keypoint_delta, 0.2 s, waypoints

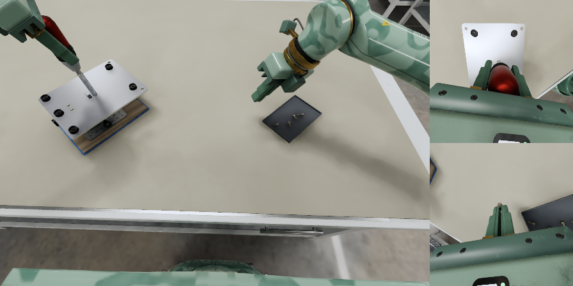R 109 371 356, -44 90 8, 83 37 42, 3. L -301 257 367, 23 96 16, 56 0 -83, 36. Base. Camera 455, 0 86 51, 100 0 0

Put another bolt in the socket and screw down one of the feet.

R433495480453461519437458526 L500500500480501530520501471 B500499500
